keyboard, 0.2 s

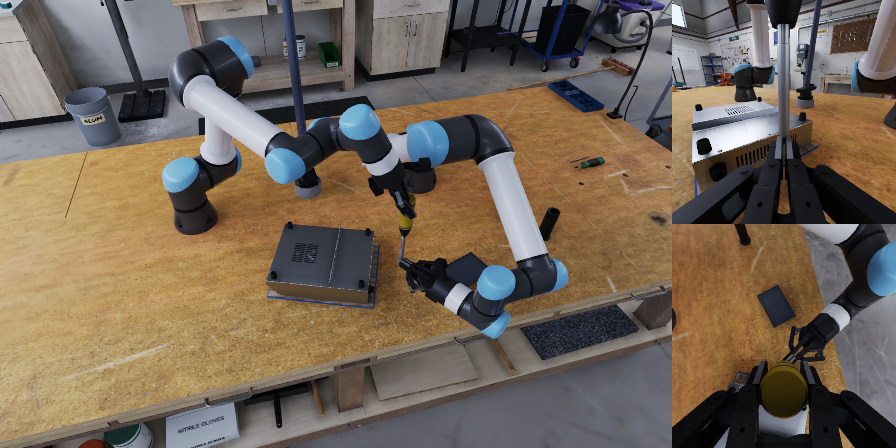R 169 683 783, 47 88 3, 5 1 -100, 36. L 185 893 769, -71 0 70, 70 0 71, 2. Camera 999, -1 69 73, 100 2 0

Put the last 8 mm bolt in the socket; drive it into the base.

R> r1 x10 L> x2
